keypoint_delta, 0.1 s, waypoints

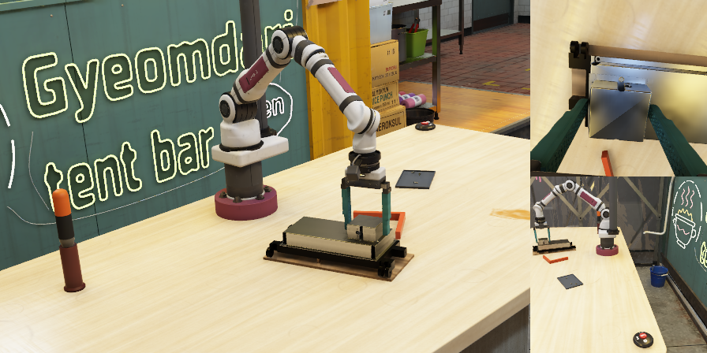R 180 663 1613, 0 100 0, -87 0 50, 79. Camera 748, -2 31 95, 100 7 0

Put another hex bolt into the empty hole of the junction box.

R495460509507498489513502515
